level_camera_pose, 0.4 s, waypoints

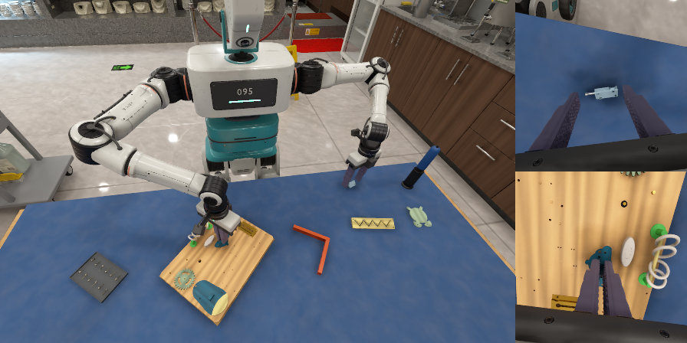R -100 724 362, 0 100 0, -83 0 55, 7. L 416 735 633, 0 100 0, 88 0 48, 67. Base. Camera 768, 2 73 68, 100 -2 0
R475681341500600500417500555007 L604684408500600500588500548067 B500500500

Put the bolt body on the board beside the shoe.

R475682341500600501416499555000 L604689408500600500588500548027
